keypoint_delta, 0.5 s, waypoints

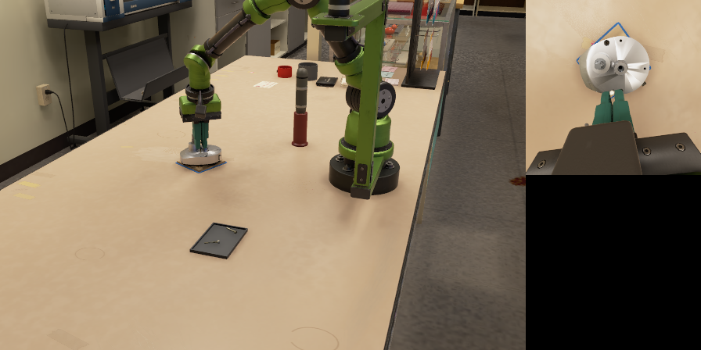R -156 500 1315, -5 99 16, 95 0 30, 6. Camera 576, 0 41 91, 100 0 0

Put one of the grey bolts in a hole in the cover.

R500504500504501500495501498
